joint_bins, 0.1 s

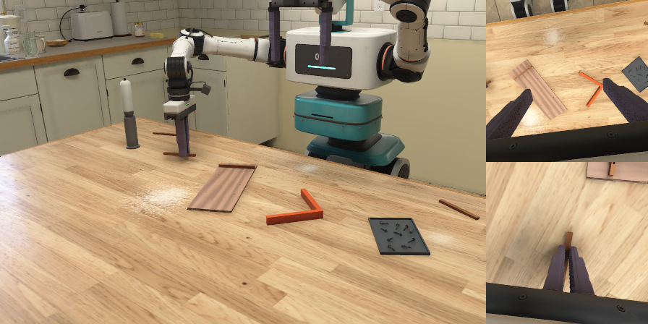R joints 104 44 -108 87 -79 82 -71, 518 -257 788, 0 1 -100, 92 39 0, 9. L joints 129 19 -93 62 -60 115 -131, 472 134 1096, 0 0 -100, 0 100 0, 128. Torso joints 206. Base. Camera 1455 799 1275, -71 -62 -35, -65 76 -3

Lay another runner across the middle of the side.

129 129 133 130 133 128 121 12 128 128 128 128 128 128 128 255 128 128 128 128
